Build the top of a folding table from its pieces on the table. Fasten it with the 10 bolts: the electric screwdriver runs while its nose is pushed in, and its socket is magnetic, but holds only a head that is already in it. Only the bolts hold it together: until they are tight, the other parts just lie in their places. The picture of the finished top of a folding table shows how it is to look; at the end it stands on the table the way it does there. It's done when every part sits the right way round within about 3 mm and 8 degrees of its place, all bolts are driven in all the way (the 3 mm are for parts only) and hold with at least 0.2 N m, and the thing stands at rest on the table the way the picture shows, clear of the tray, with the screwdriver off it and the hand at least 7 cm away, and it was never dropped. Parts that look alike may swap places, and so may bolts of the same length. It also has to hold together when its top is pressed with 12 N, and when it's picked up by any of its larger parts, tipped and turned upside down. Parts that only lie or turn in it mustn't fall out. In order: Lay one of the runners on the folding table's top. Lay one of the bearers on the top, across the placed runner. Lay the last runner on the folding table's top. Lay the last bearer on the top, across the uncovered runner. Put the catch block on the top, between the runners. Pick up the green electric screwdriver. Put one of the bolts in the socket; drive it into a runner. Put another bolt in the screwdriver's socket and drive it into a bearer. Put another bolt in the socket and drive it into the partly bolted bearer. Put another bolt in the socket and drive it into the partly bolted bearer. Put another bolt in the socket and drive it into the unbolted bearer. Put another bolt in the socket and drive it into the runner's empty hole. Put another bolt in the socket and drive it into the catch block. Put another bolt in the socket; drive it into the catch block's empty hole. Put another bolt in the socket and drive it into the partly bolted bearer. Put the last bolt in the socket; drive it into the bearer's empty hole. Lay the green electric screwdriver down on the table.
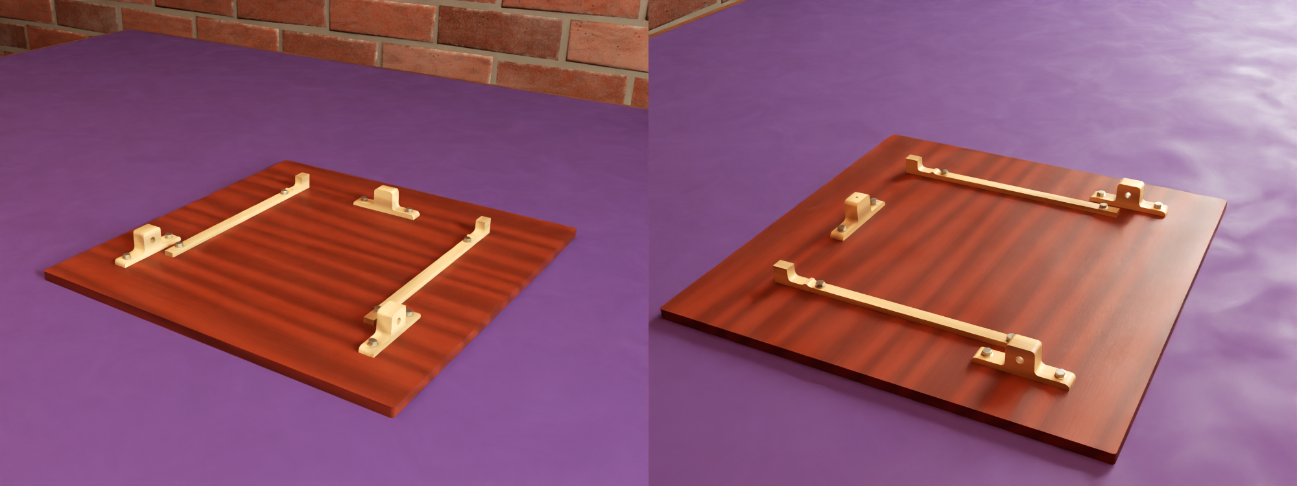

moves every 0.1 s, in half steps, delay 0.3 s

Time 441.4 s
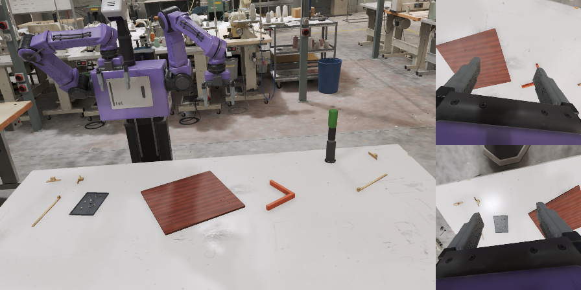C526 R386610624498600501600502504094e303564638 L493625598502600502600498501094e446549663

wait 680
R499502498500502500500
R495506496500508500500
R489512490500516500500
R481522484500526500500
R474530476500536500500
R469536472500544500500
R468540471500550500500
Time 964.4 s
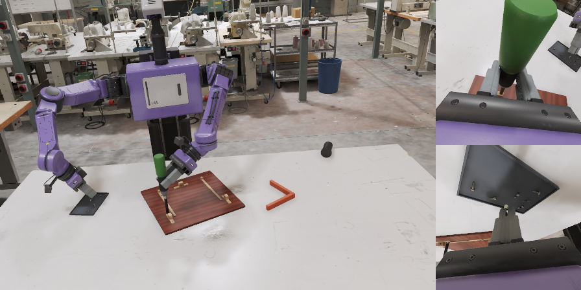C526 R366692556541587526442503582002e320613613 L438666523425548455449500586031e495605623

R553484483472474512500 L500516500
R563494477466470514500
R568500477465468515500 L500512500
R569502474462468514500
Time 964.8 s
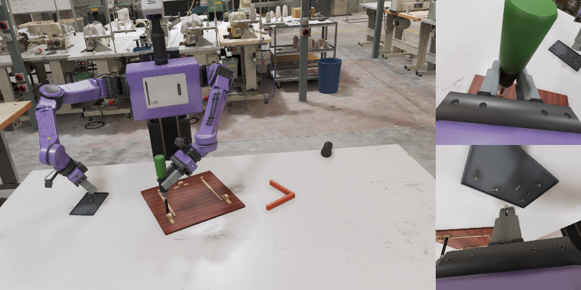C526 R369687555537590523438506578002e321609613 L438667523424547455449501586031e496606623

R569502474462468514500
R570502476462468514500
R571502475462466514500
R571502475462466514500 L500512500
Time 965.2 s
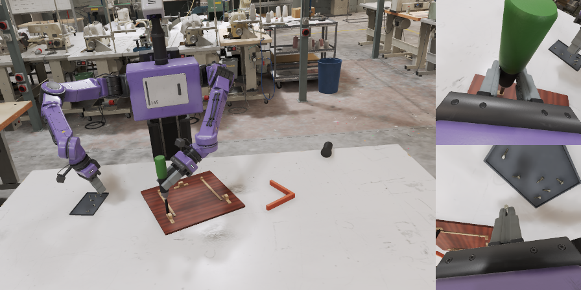C526 R379687552527596510424514564002e325607611 L438667523424547455449501586031e496607623

R571502475462466514500
R571502475462468514500
R573500473462468514500
R574500475465468515500
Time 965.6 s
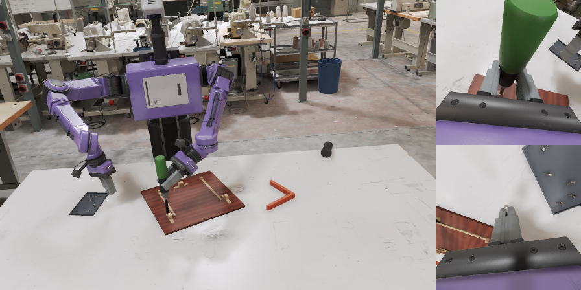C526 R389688548519598495413519546002e330604608 L438668523424547455449500586031e496607623

R571500475465466515500 L498512501
R571500475463466516500
R570498473462466514500
R573496473462468514500 L498512501
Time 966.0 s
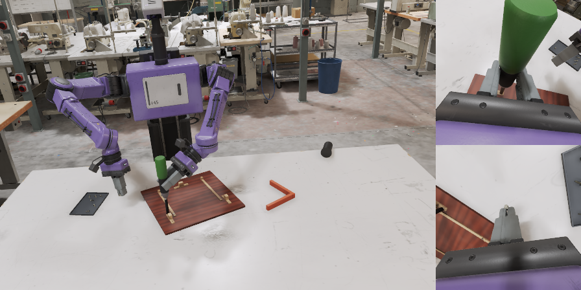C526 R400688544513597478405519526002e338601605 L438668523424547455449500586031e496607623

R573494473462468514500
R573494473462468514500
R573496473462466514500e564486489 L500512500
R571498475463468513500 L500514500
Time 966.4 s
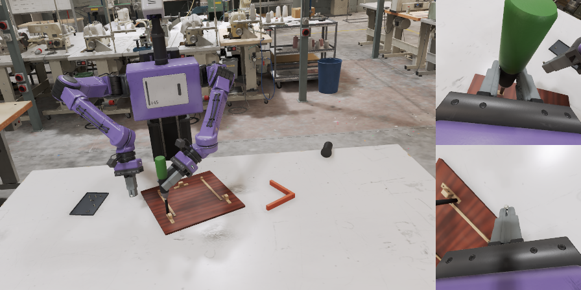C526 R410688539511592461401514505002e346599602 L438668523424547455449501586031e496607623

R565510479470472512500
R553526483475476509500
R535546488483484506500
R519558493
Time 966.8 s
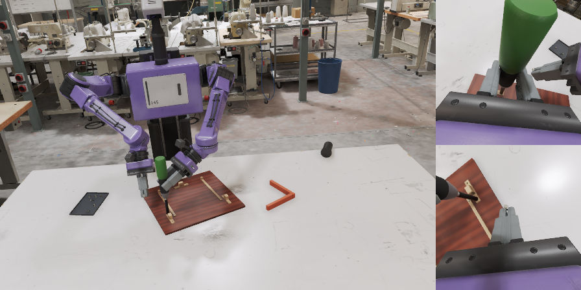C526 R422688535513582444401504484002e356598600 L438668523424547455449501586031e496607623

R507556496
R502548499
R501536497
R499526498
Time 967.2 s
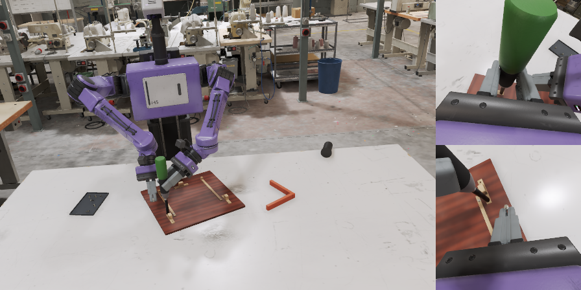C526 R427695533514578439403500477002e361602598 L438668523424547455449500586031e496607623

R499516498
R500510500
hold
hold
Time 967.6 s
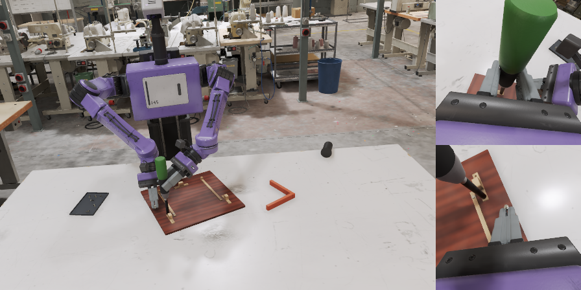C526 R427700533515578439403500477002e362605598 L438668523424547455449500586030e496607623

hold
hold
hold
hold
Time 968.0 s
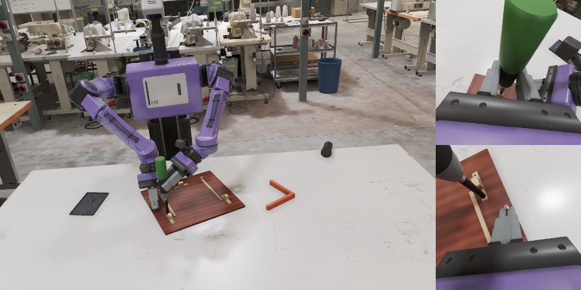C526 R427700533515577438403500477002e362605598 L438668523424547455449501586031e496607623

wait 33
L500510500
L500506500502498499500
L500500500502494499500
L498484501
R500504500 L498468501
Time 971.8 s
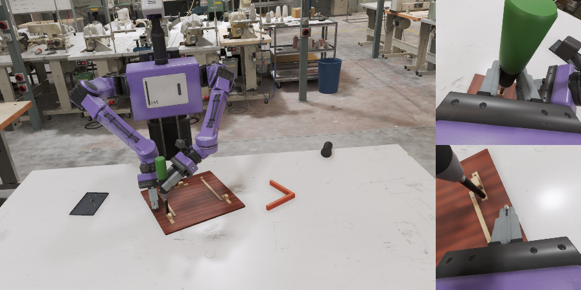C526 R427700533515577438403500477002e362605598 L438668523424547454449501586031e496607623

R500496500 L498452501
R500484500 L500434500
R500472500 L500438500
R501464502 L500448500
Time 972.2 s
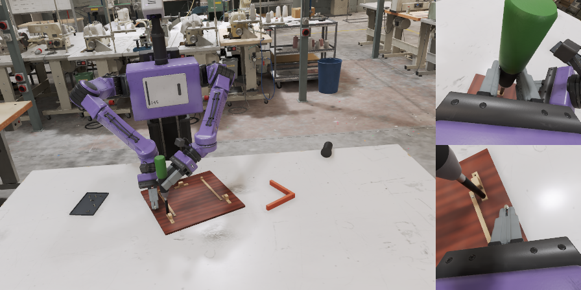C526 R427700533515578439403500477002e362605598 L438666523426547453447500585031e496603624

R501472502 L501466502
hold
L501492502500500500500
R500496500
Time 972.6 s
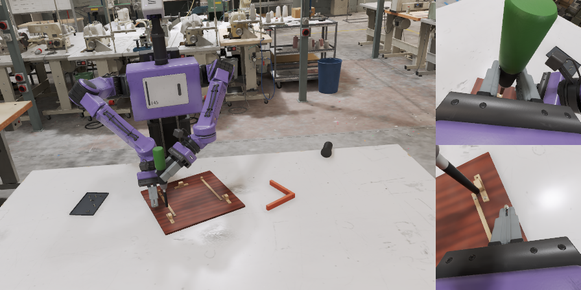C526 R427696533515578439403500477002e361602598 L438657523426548453447500585031e496598625

L500496500
hold
hold
hold
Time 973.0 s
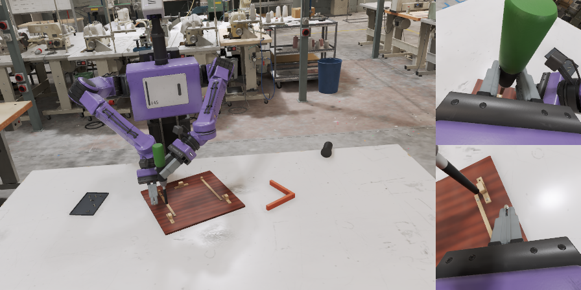C526 R427695533515578439403500477002e361602599 L438656523426548453447500585031e496597625

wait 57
R499496503 L501494502
R500482504498500501500 L499482503
R500466512494500499500 L496468509500498500500
R503454531485502498500 L486452527500496500500
R504452552476502496500 L475442546500492500500
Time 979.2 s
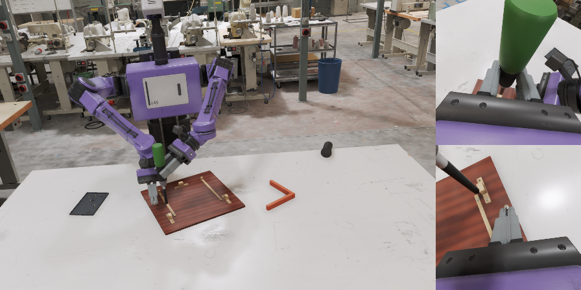C526 R427694533515578439403500477002e361601599 L438655523426548453447500585031e496597625

R507456564471502495500 L466434566500488500500
R507464564471502495500 L460430576500486500500
R508472554476502496500 L459436577500486500500
R505480539483502496500 L461450574500488500500
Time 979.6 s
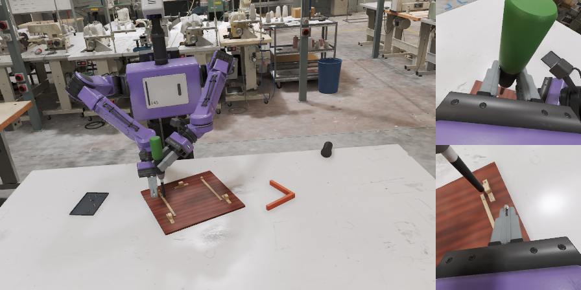C526 R427687539515571431403499477002e358596600 L435648528428548450443500582031e497587630

R503490524489502497500 L467478561500490500500
L476504545
L486520527500496500500
L495524515
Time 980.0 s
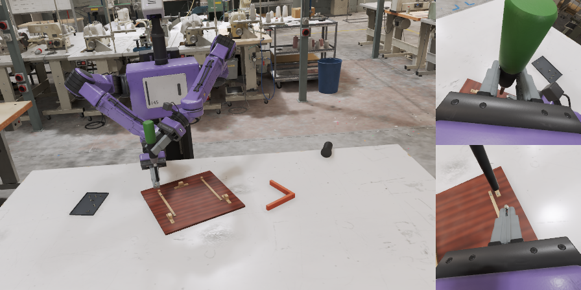C526 R428684546516563424402499478002e359593601 L429639539432548445437500578031e500576637

L500518507
hold
R499496503 L499502503
hold
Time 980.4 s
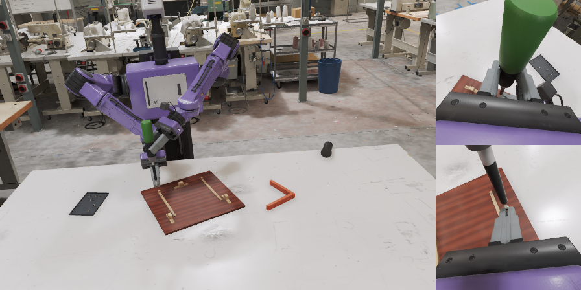C526 R428684546516562423402499479002e359593601 L428643542433548444436500577031e503577637

hold
hold
hold
hold
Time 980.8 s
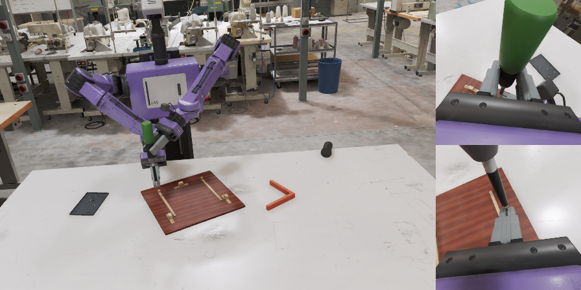C526 R428683546516562423402499479002e359593601 L428643542433548444436500577031e504577637

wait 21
L499500503
L499502503
L501504502
L501504502
L501504502
L498504501
L498506501
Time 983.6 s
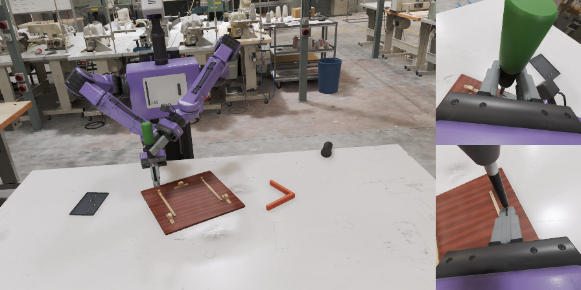C526 R428683546516562423402499479002e359593602 L428644543433548444436500577031e504578637

hold
L500504500
hold
hold
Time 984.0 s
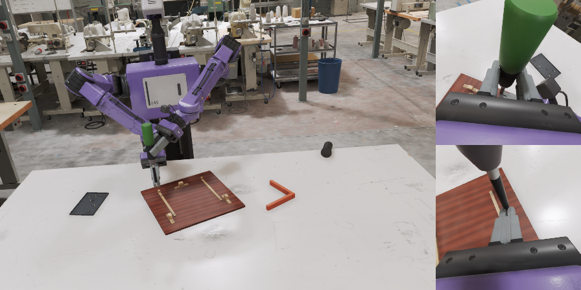C526 R428683546516562423402499479002e359593601 L428645543433548444436500577031e504579636

hold
hold
hold
hold
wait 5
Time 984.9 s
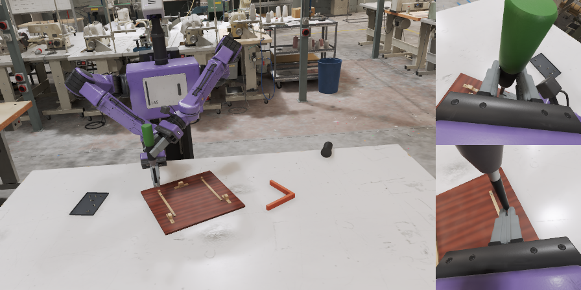C526 R428684546516562423402499479002e359593601 L428646543433548444436500577031e505579636

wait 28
R500498500500500500514
R500498500500500500511
hold
hold
R499502503
R496508517 L501492502
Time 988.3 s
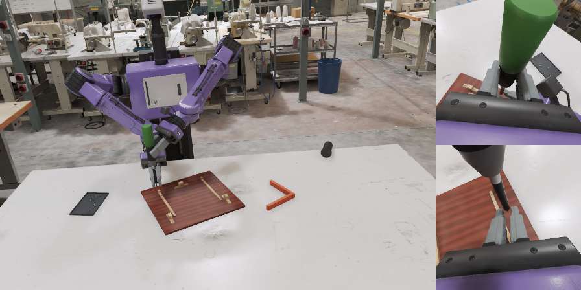C526 R428683546516562423402499479013e359593601 L428646542433548444436500577031e505579636

R490514530502502499500 L501486502
R476518536507510493500e488498503 L501474502
R461516531514522489500 L503464498
R448514523520530483500 L516470473500496500500
R442510513525536480500 L531488443500490500500
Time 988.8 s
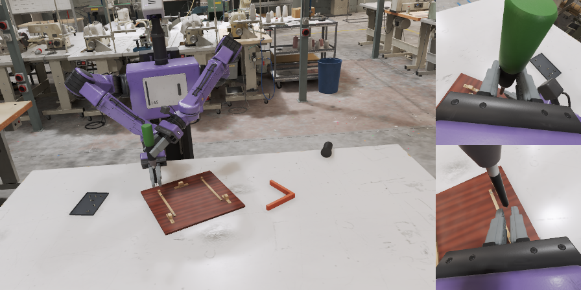C526 R427685549516563424402500480013e358593601 L428645542433548444436500577031e504578637

R440508506527538479500 L543516414500484500500
R440508502527538479503 L552538397498480501500
R438508503527538479500 L557548391498480501500
R439508505527538479496 L562550391498480501500
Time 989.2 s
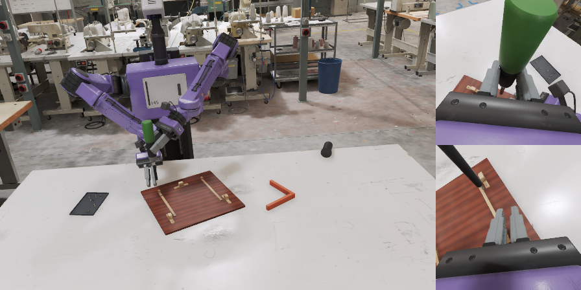C526 R420687552511569428401510495013e351594603 L430642538434548442434500575031e500577636

R439506505528540478500 L553550403498482501500
R440508506528540478500 L543554421497484499500
R440508506528540478500 L530558446
R439508507527540479500 L519562467
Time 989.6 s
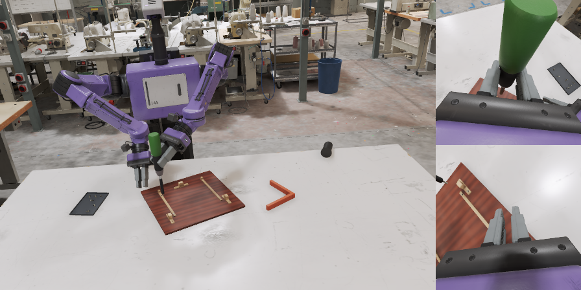C526 R410688553505579439405522520012e342596605 L440650519441548435426500567031e494589629

R440506506527538479500 L513556483500496500500
R441504508527538479500 L507548493
R443504510527538479503 L503530498
R443504510527540479500
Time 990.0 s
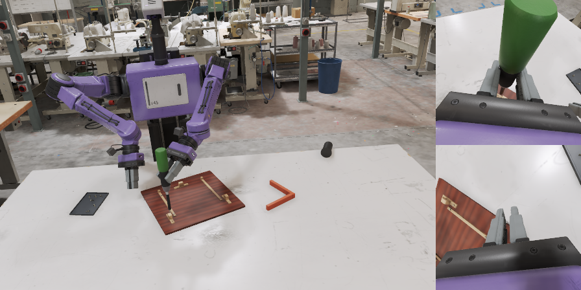C526 R402689554503586449413527541012e332599608 L443658512444548432423500564031e492599624

R443504510527540479500
R441504508528540478500
R443502507528538478503
R443502507528538478495
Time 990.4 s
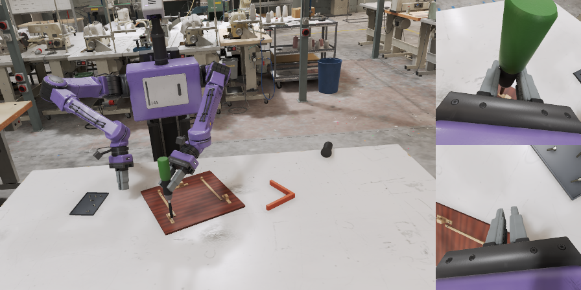C526 R394690555504592461427529562012e324602612 L444664511444548432423500564031e493602624

R443502507527538479500
R443504507527540479500
R446504508527540479500
R448502507527540479500
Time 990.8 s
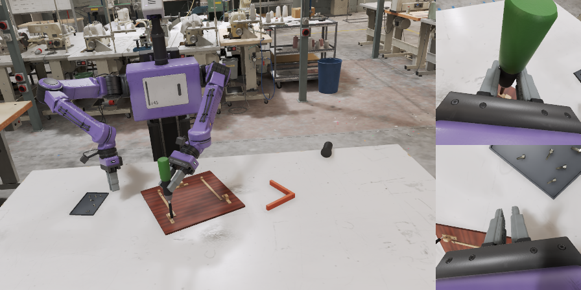C526 R385690557509596474445526580009e317605617 L444664511444548432423500564031e493602624

R448502507527538479500
R447500505526538477500
R448502504527538479500
R451504505525536480500
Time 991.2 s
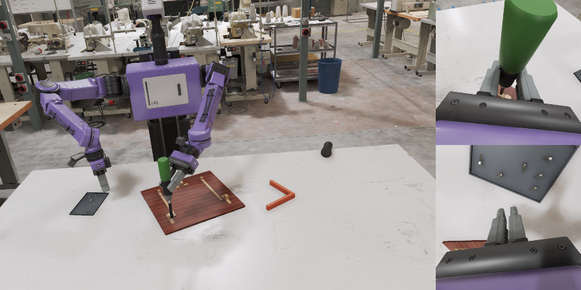C526 R377691557516598486467519592009e312609622 L444664511444548432423500564031e493602624

R458518505522530482500
R467532504516522488500
R480542503511514491500
R489542502
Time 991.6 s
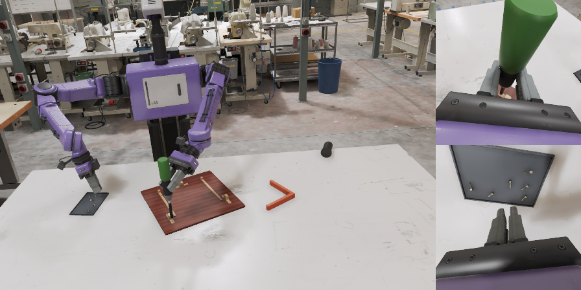C526 R369691558525597495488508599009e309612625 L444664511444548432423500564031e493602624

R496530500
hold
hold
hold
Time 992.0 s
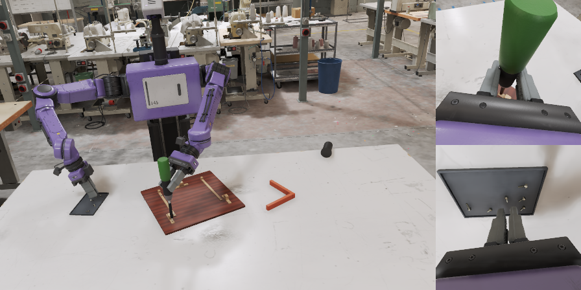C526 R366697558530595499496502600009e309614625 L444664511444548432423500564031e493602624

hold
hold
hold
hold
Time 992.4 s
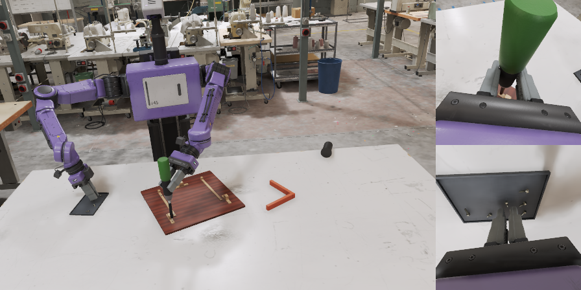C526 R366698558530595499496502600009e309614624 L444664511444548432423500564031e493602624

hold
hold
hold
hold
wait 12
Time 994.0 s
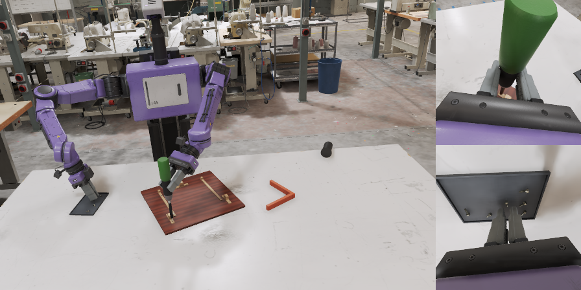C526 R366698558530595499496502600009e309614624 L444664511444548432423500564031e493602624

hold
hold
hold
hold
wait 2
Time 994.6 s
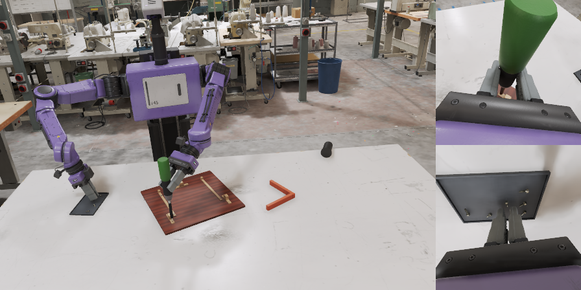C526 R366698558530595499496502600009e309614624 L444664511444548432423500564031e493602624

hold
hold
hold
hold
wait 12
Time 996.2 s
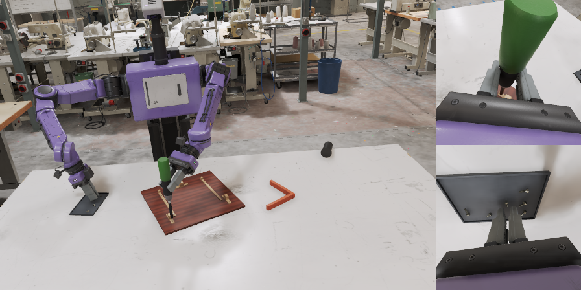C526 R366698558530595499496502600009e309614624 L444664511444548432423500564031e493602624

hold
hold
hold
hold
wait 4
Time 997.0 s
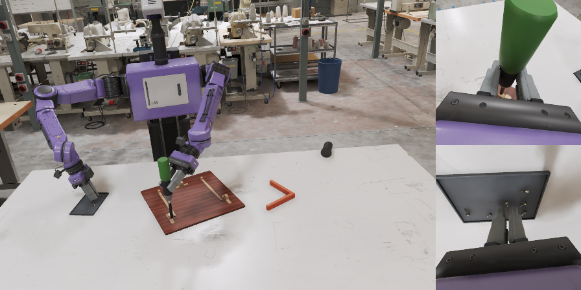C526 R366698558530595499496502600009e309614624 L444664511444548432423500564031e493602624

R501500502 L501498502
R501504502 L500502500
R501510502 L500504500
R501512502 L500506500
R500512500 L500506500
R500510500 L500506500
L500504500
